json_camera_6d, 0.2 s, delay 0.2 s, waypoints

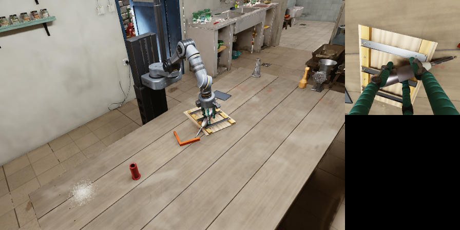R 244 24 1365, 21 71 67, -14 70 -70, 52. Base. Camera 1657, -10 -81 -58
{"arm": {"position": [0.244, 0.024, 1.365], "rotation": [0.968, -0.053, -0.244, -0.138, 0.700, -0.701], "gripper": 0.052}, "base": [0.000, 0.000, 0.000]}

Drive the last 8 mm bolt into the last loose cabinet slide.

{"arm": {"position": [0.237, 0.027, 1.362], "rotation": [0.975, -0.044, -0.218, -0.131, 0.678, -0.724], "gripper": 0.012}, "base": [0.000, 0.001, 0.000]}
